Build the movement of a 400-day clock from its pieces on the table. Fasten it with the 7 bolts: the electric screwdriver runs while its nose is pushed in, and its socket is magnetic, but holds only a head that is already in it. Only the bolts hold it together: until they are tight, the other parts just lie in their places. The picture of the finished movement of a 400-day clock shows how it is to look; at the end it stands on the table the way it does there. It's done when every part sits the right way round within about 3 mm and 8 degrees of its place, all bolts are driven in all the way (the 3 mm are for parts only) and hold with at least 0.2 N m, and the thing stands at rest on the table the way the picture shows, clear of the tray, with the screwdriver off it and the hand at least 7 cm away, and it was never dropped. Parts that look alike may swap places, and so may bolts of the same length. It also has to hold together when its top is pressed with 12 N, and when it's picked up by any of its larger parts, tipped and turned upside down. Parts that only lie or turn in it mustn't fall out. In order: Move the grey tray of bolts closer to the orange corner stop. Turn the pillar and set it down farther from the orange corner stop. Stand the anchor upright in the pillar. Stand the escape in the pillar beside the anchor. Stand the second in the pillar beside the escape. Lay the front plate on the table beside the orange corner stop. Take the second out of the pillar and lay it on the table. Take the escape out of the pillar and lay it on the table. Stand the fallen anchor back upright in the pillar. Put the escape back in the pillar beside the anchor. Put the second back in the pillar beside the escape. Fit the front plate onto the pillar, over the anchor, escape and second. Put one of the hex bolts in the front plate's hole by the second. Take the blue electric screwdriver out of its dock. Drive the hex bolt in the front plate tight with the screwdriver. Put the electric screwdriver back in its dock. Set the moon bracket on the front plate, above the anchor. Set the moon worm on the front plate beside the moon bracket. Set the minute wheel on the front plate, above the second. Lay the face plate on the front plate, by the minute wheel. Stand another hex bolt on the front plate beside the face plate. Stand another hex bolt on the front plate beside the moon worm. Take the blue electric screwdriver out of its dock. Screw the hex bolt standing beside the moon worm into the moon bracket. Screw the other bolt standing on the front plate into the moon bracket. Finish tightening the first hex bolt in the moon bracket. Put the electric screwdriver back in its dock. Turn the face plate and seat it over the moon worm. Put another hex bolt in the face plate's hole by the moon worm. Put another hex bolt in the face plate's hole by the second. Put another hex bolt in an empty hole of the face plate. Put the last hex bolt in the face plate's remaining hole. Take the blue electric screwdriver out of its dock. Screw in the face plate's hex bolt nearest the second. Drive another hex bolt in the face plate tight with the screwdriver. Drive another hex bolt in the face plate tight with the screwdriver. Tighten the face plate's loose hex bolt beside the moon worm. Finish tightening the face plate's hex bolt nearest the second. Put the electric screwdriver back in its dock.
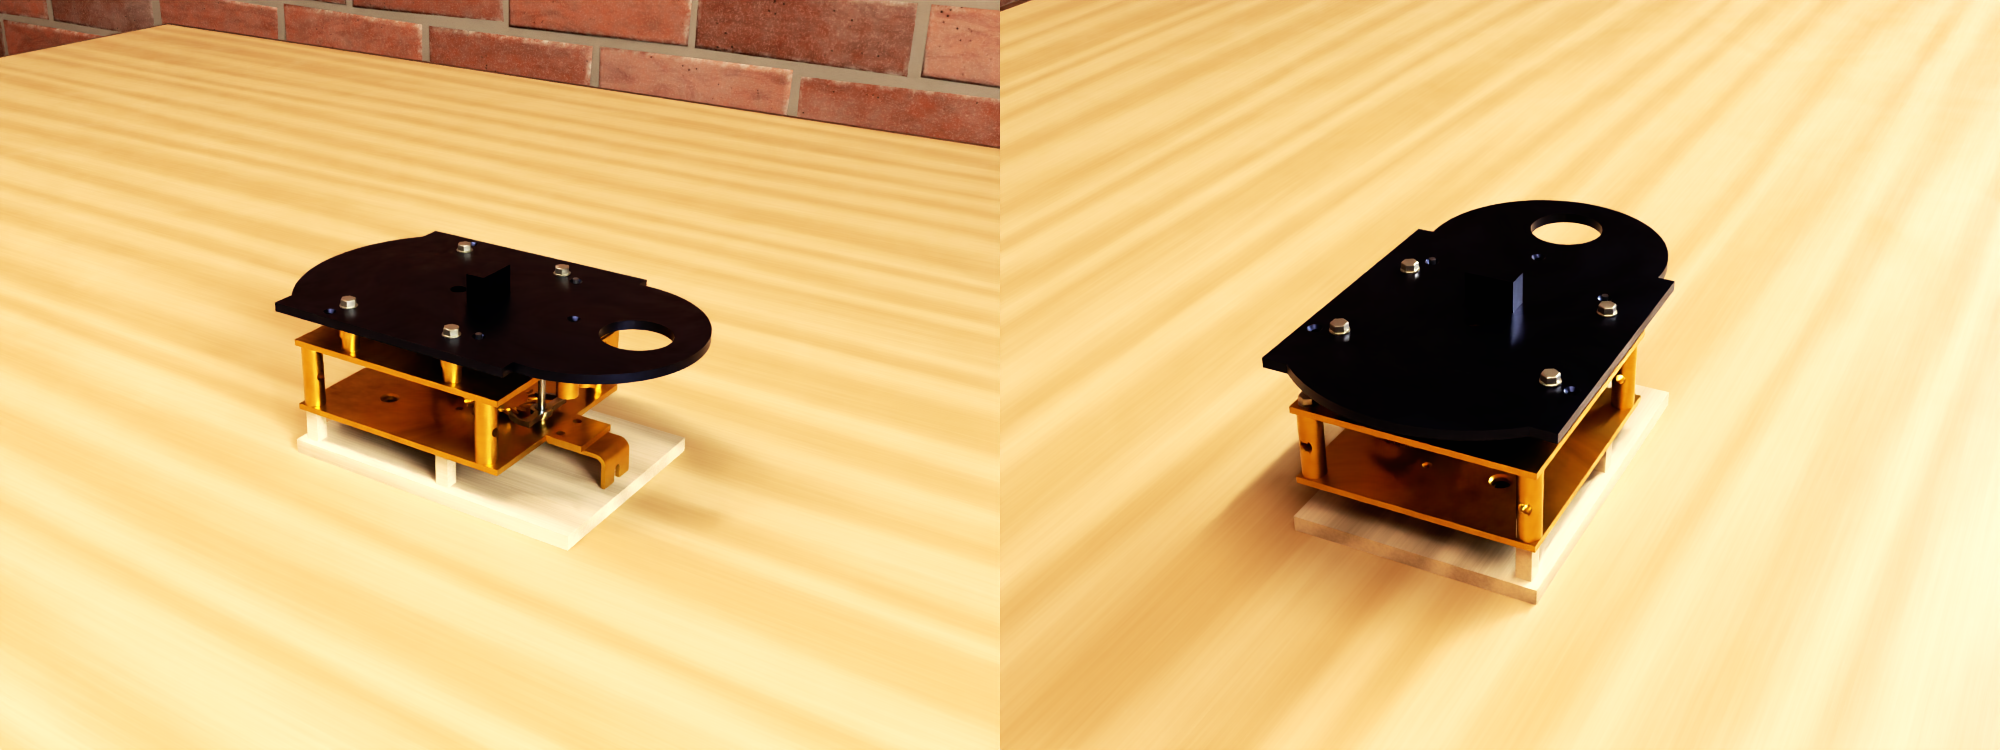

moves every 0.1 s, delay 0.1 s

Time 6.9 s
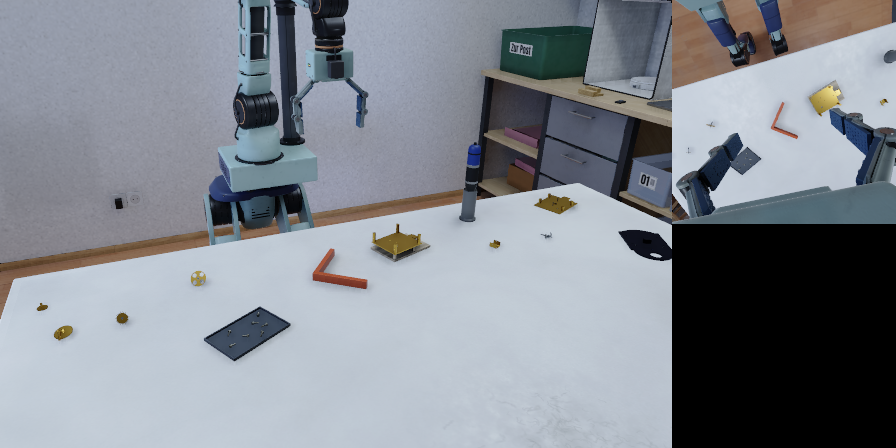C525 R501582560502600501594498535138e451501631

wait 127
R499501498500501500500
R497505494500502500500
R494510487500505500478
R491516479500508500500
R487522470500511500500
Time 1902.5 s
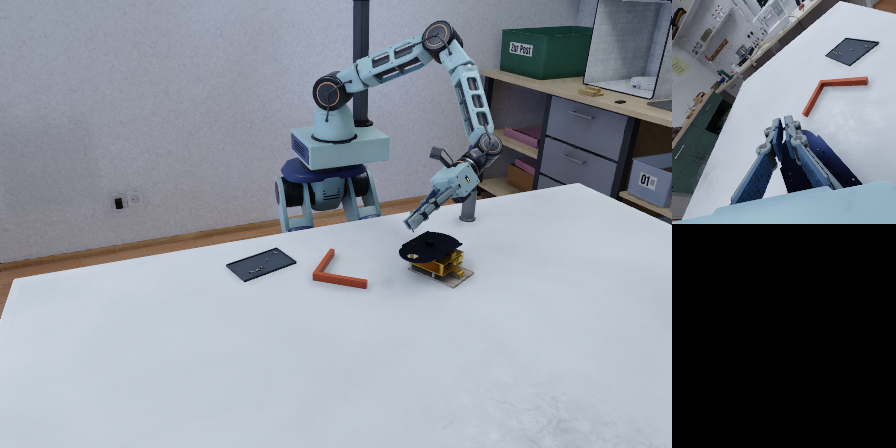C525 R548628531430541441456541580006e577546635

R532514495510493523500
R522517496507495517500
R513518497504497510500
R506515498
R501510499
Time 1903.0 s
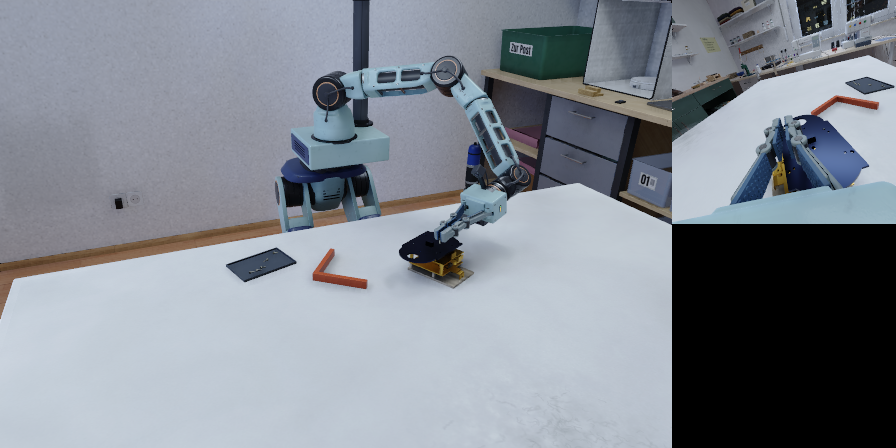C525 R566635529425520436435503576006e582568631

R500506500500500500500
hold
hold
hold
hold
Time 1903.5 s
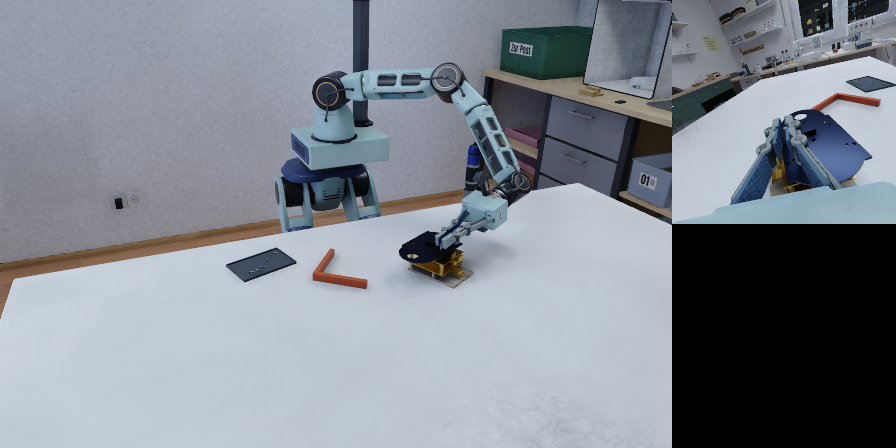C525 R566639528425519436435501576006e583571630

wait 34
R500501500
R500502500
R500503500
hold
hold
hold
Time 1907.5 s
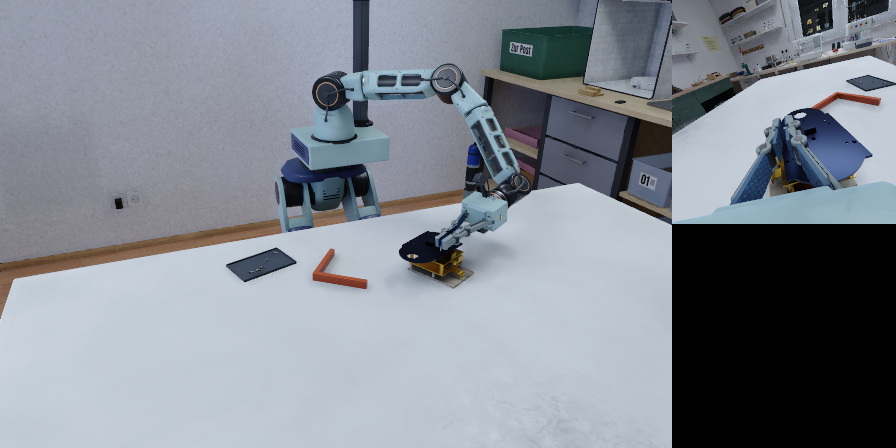C525 R566640528425519436435501576006e583571630

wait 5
R501500500499500500500
hold
R500500500499500501500
hold
hold
hold
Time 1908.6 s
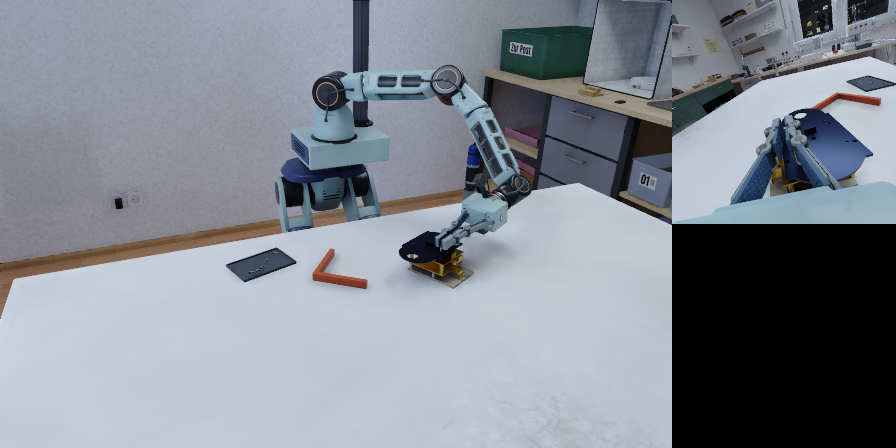C525 R567640528425517436435501576006e583572630

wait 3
R500502500
R500505500
R500507500
R500507500e500508501
hold
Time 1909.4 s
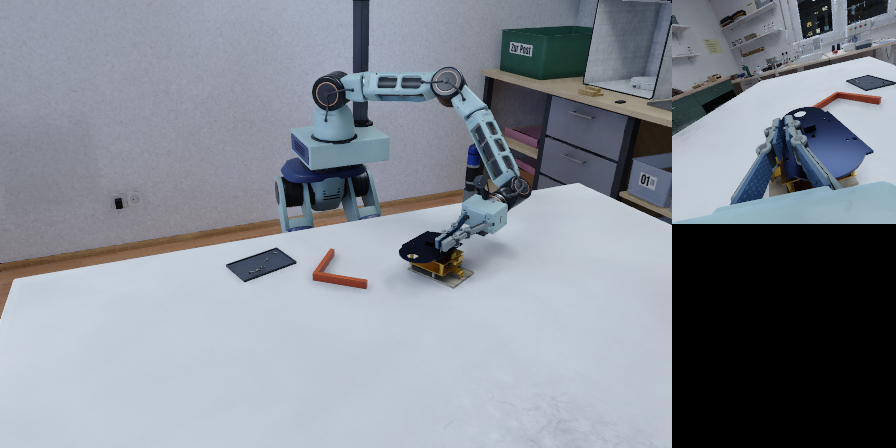C525 R566641528425517436435501576006e583574630

hold
R500500500
hold
hold
hold
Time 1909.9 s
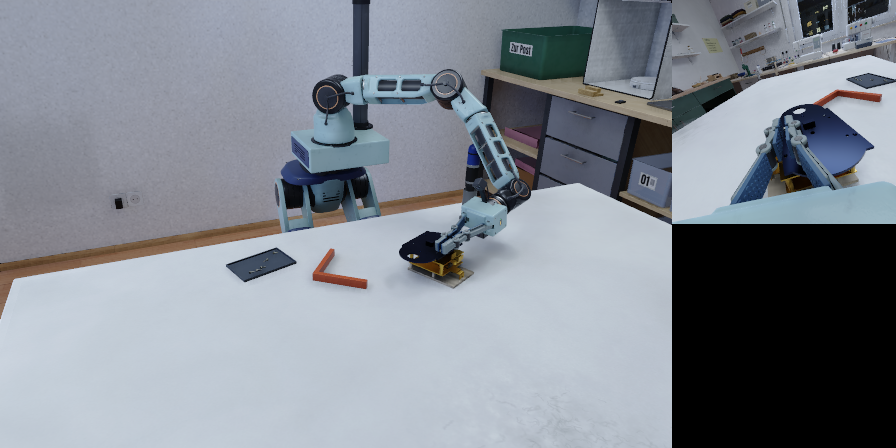C525 R567643528425517436435501576006e583575630

hold
R500500500500500500515
R500500500500500500505
hold
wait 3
R500500500500500500503
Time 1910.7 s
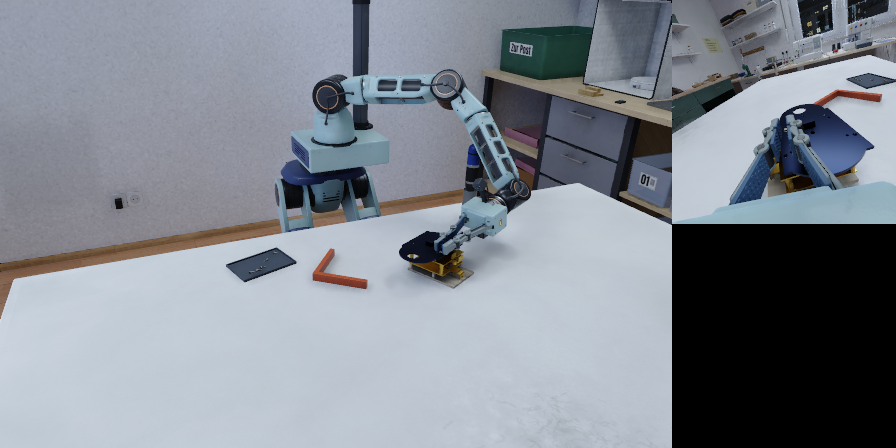C525 R567643528425517436435501576011e583575630

hold
hold
R501499500
R502498501
R504496504
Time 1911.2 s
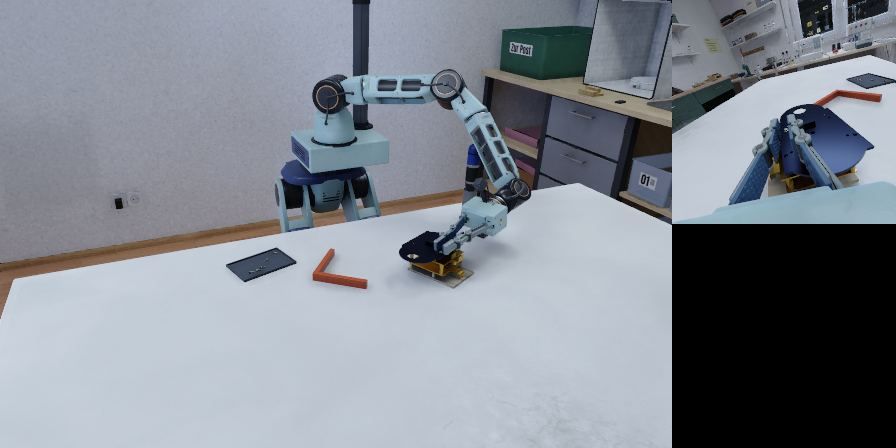C525 R567642528425517436435501576014e583575630

R506493506
R507492506
R507492506
R506493506
R505494504
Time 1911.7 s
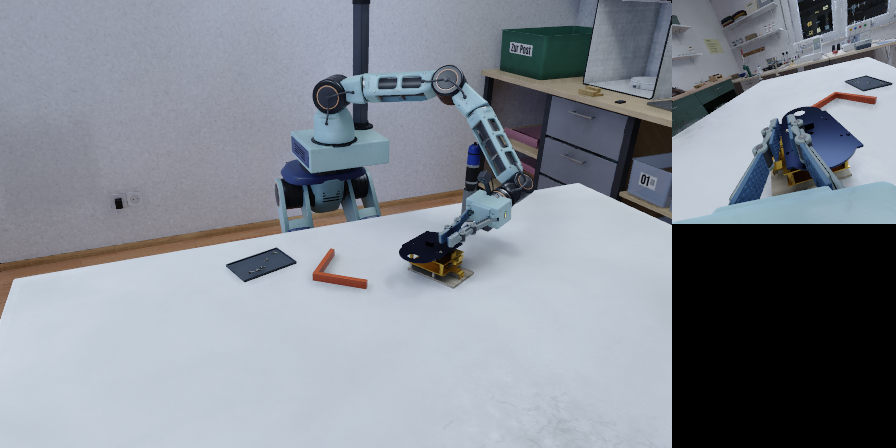C525 R570639531425517436435501576014e583573632

R503496502
hold
hold
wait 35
R499500500
R495498501501500499500
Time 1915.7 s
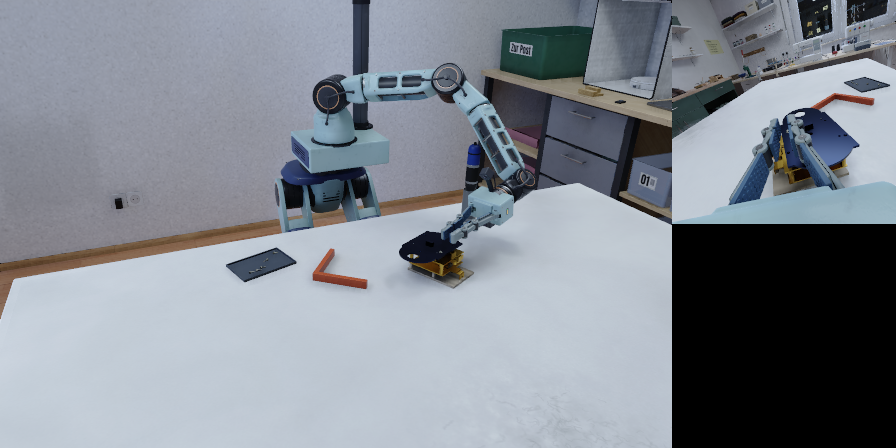C525 R571637532425517436435501576014e584571633

R489495502503500497516
R479491504505500494500
R471489506507500491500
R461488508509501489500
R455488510511501488500
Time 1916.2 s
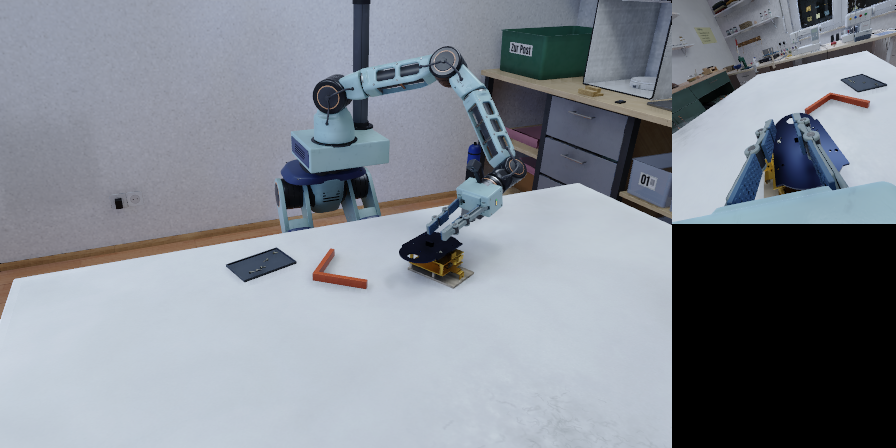C525 R562634534427528437435501576029e581557635

R454491510511501487500
R453492511512501487500
R453495510512501487500
R452497510512502487500
R452498510512502487500
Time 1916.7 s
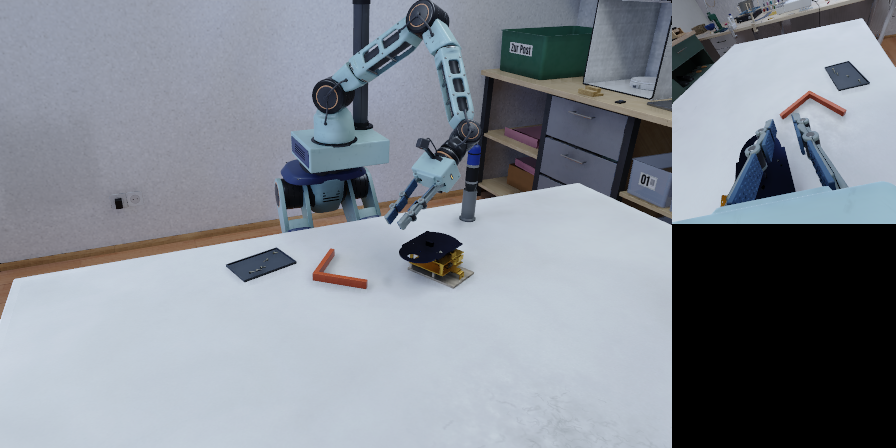C525 R537629539437556446436501576030e563527634

R452500509512501487500
R452502509511501487500
R453504509511501487500
R452505509512501487500
R451506508512501487500
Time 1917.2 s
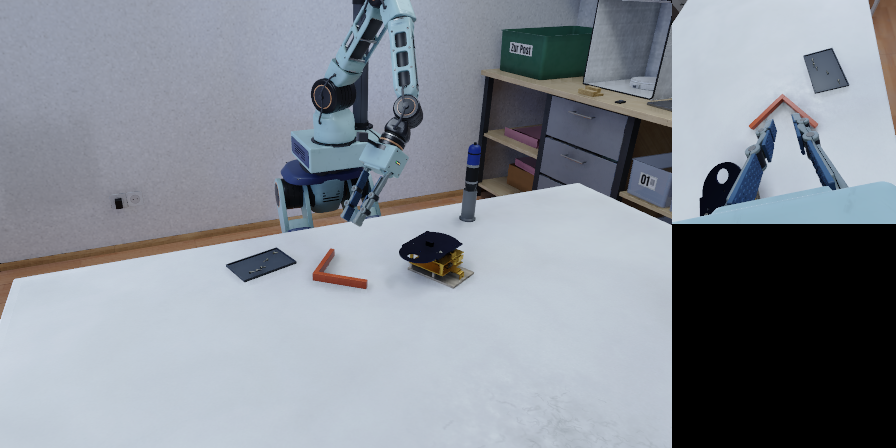C525 R511630544453580462437500578030e536510629

R452508508512501487500
R452510509511501488500
R452512509511500488500
R453513509511500487500
R453515509511501487500
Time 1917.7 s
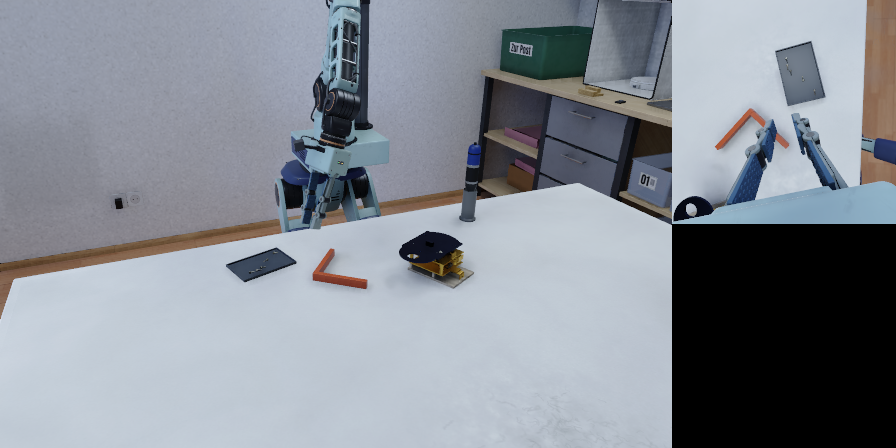C525 R484634548474595481438498578030e507506622

R455517508511501489500
R462521507509500490500
R470522505507500492500
R478522504505500495500
R487519502503500497500
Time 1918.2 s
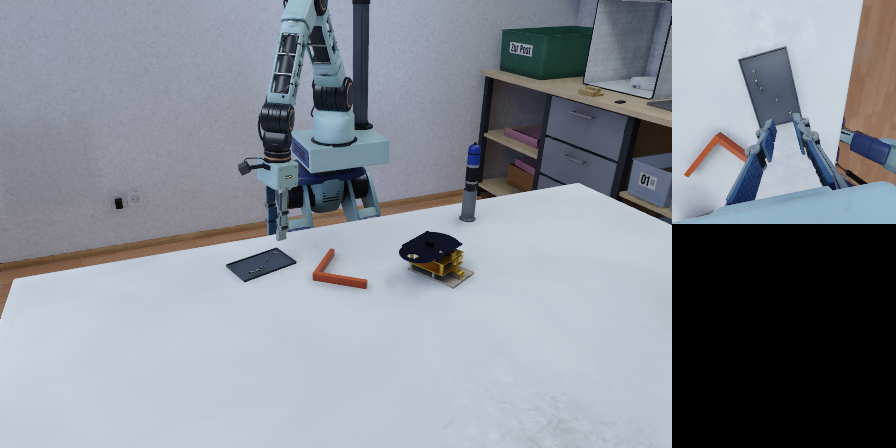C525 R463644551494600499438497579030e484514613

R495513501
R498508501
hold
hold
hold
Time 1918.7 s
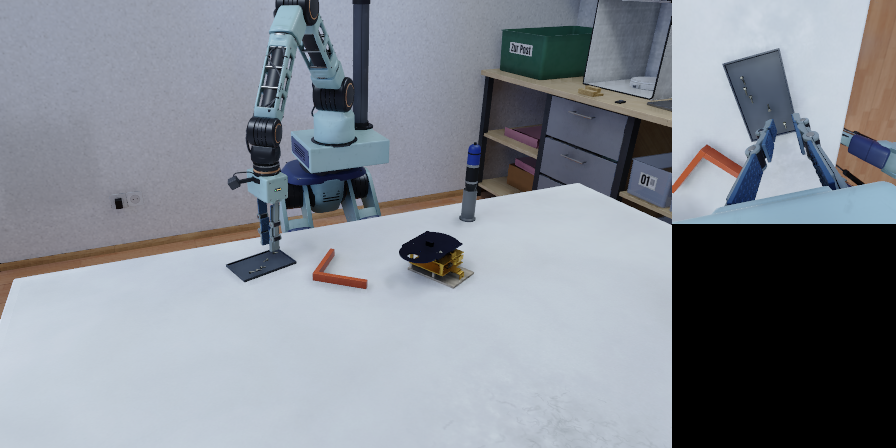C525 R459651552496600502438496578030e479519609

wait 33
R500501500500500500482
R500502500
R500504499
R501507499
R501509500
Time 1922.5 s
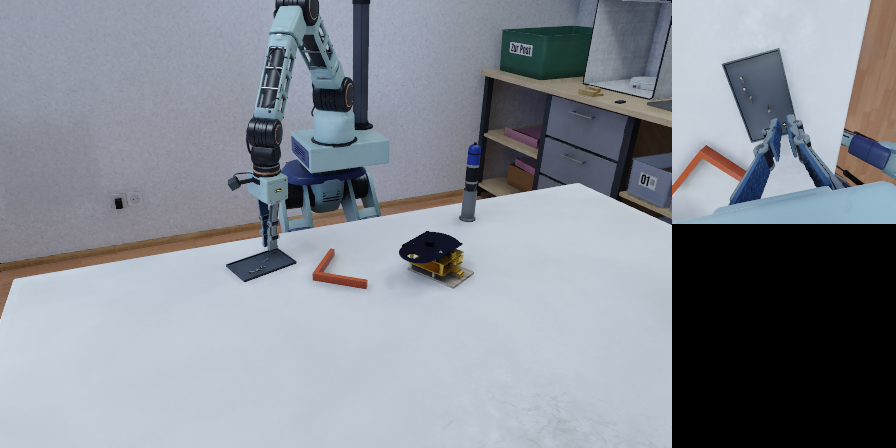C525 R459652552496600502438496578012e479519609

R501509500500499500500e503504494
R500509500
R500506500
R500504500
hold
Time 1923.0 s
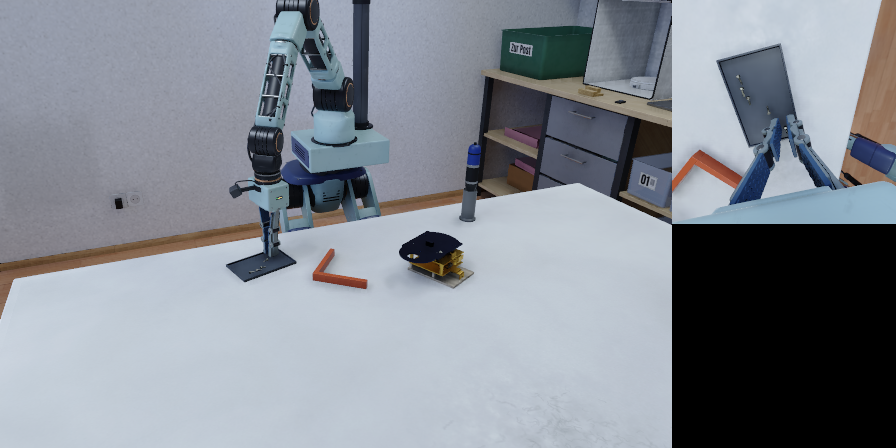C525 R459656552496600502437496578012e480521606

hold
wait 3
R500501500
R500502500
R500504500
hold
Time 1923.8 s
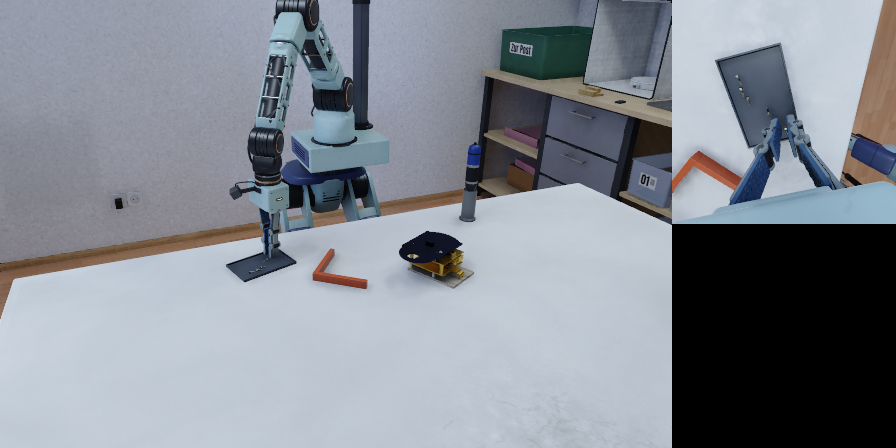C525 R459657552496600502437496578012e480522605

R500500500
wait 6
R500501500
hold
hold
hold
hold
hold
R500501500500500500488
hold
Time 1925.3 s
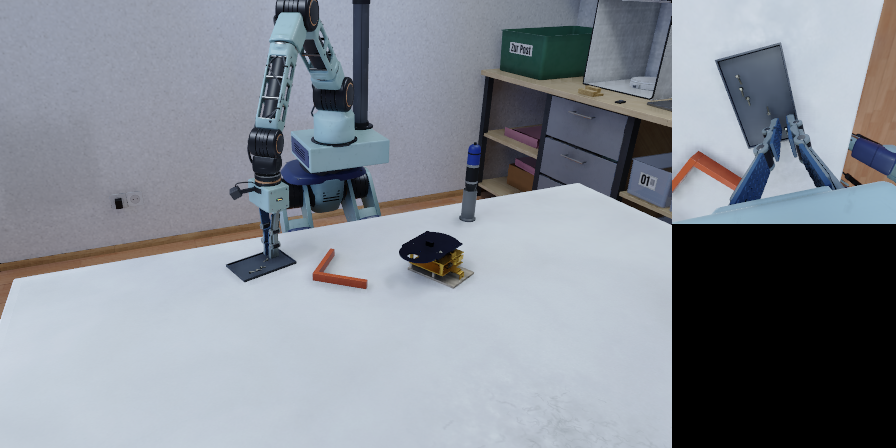C525 R459657552496600502437496578012e480522605

hold
hold
hold
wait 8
R500500500
R500497500
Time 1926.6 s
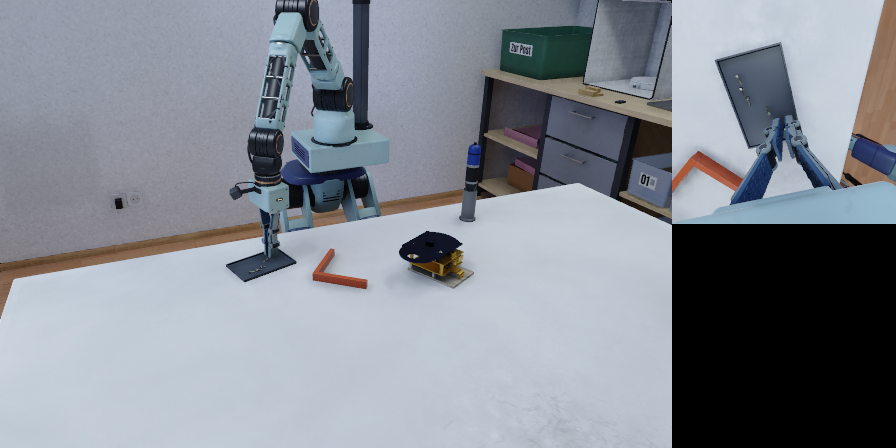C525 R460657552496600502437496578006e480522605

R500493500
R500485500
R500479500
R500476500
R500475500
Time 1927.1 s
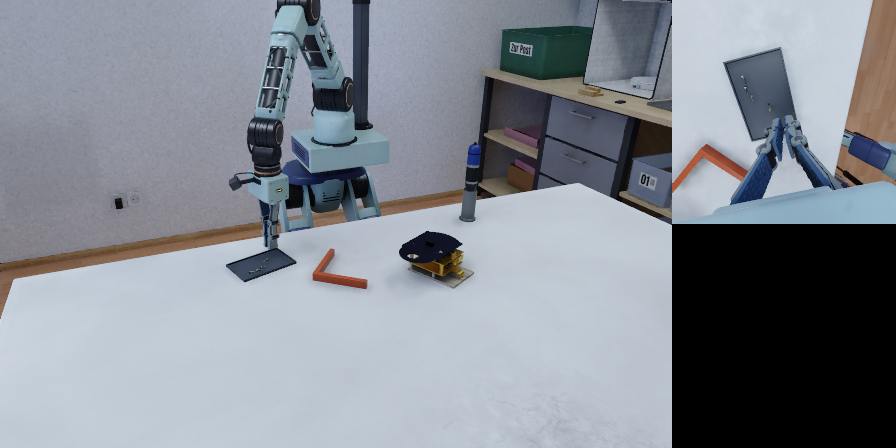C525 R460650552496600502437496578006e480519609

R500480500
R500487500
R500494500
R500498500
hold
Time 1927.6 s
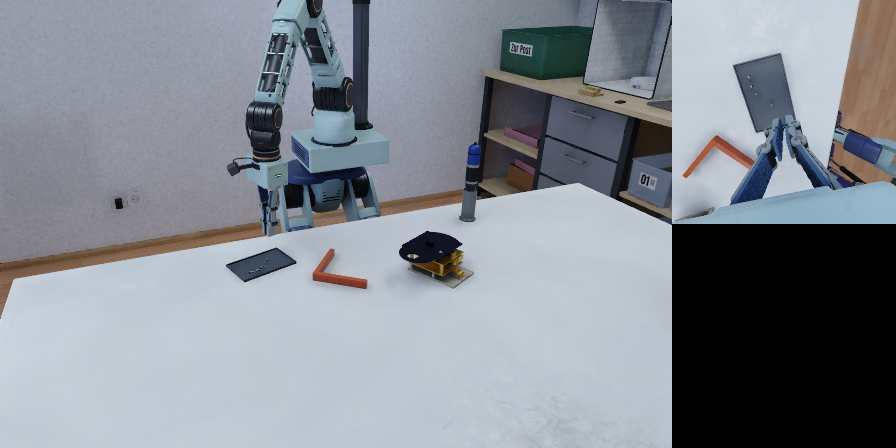C525 R460642552496600502437496578006e482514613

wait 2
B500499500
B500495500
B501488501
B501481501
B502476501
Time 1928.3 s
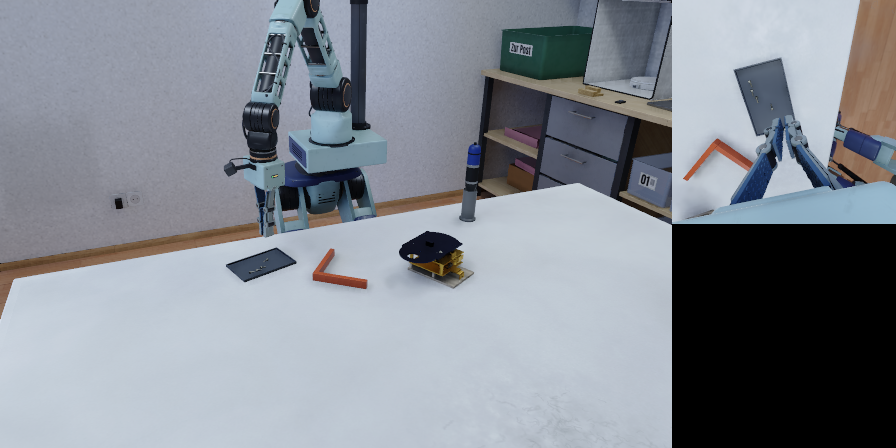C525 R457642550496600502437496578006e480514612

B502471501
B502468502
B502466502
B502466502
B502467501
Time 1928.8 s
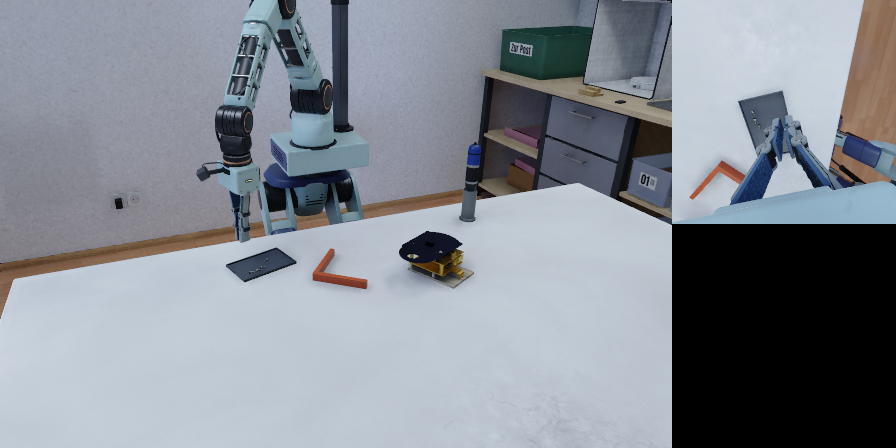C525 R442642543496600502437496577006e466514606

B502468501
B502471501
B502476502
B502482501
B501488501
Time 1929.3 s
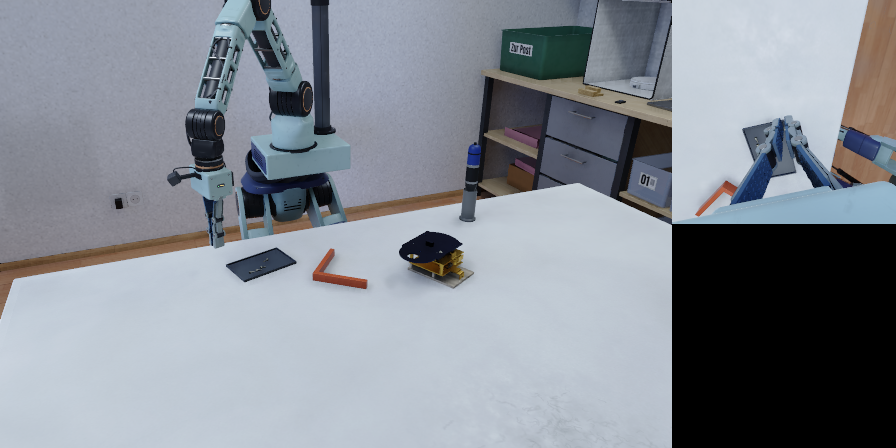C525 R429642537496600502437496577006e451514599

B500494500
hold
hold
hold
hold
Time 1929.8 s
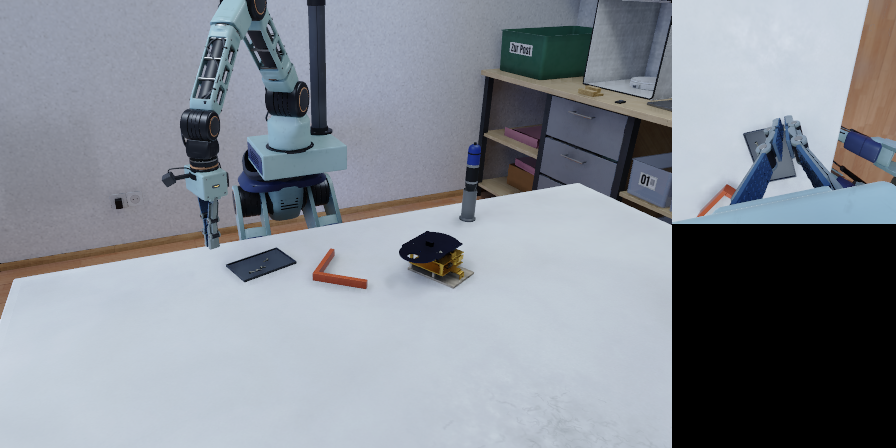C525 R427642536496600502436496577006e448514597

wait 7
R502501501501500501500
R507503502502499503500
R516505504504496507500
R526507506507494512500
R535508505508492518500
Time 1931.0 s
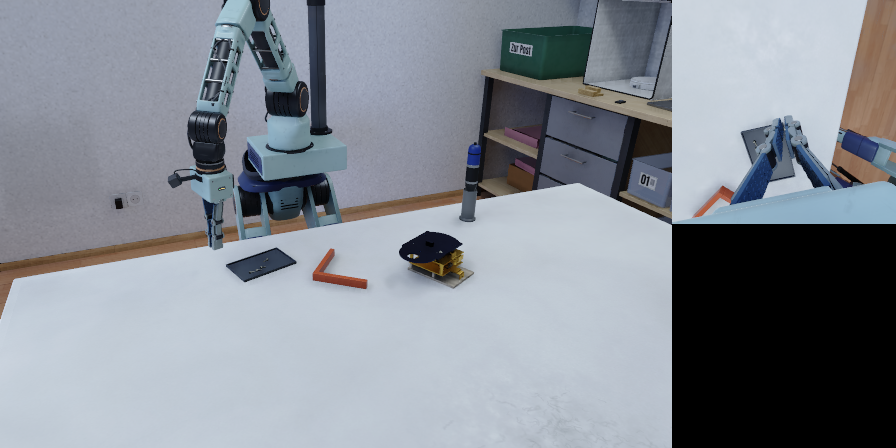C525 R430643536492600505435491575006e452515596

R541508502506489524500
R544504498502487528500
R545499491497486528500
R545494484492486526500
R545490481487486522500
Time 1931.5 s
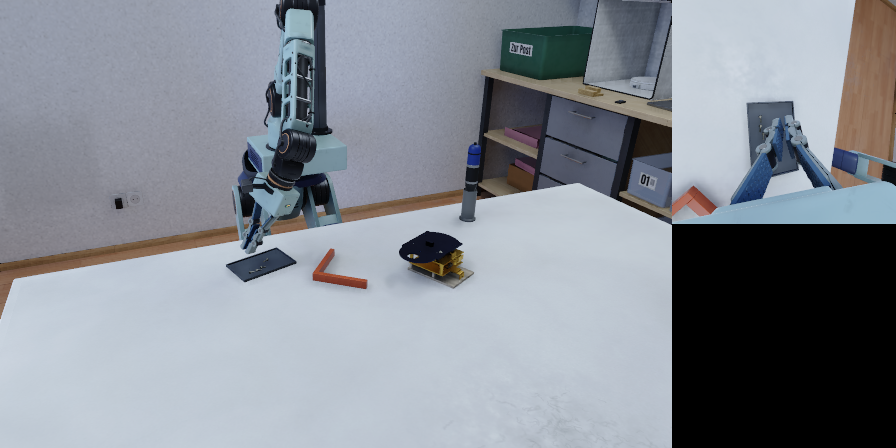C525 R450646537454588507432460562006e485520591

R547488480484485518500
R546488481484485514500
R546489482484486510500
R546490484485486507500e540512527
R548490486485486505500
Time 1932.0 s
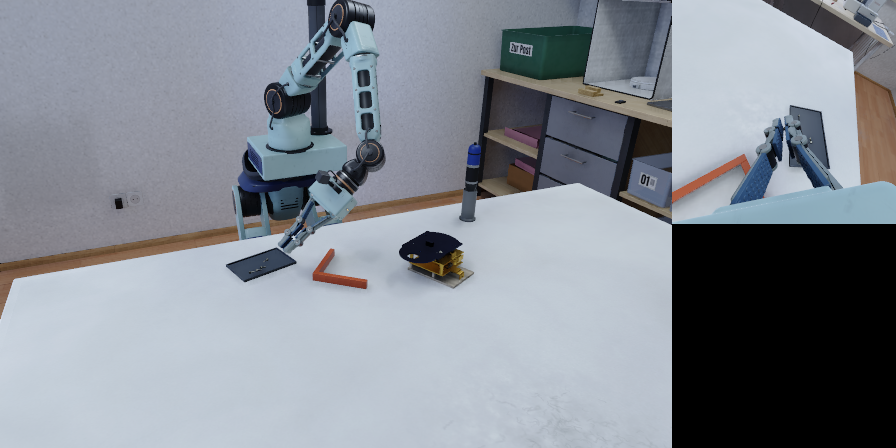C525 R475640527429565472433451556006e515527601

R548490489485487503500
R549490492485487501500
R549492494487487500500
R550492497487486499500
R549492499488487498500
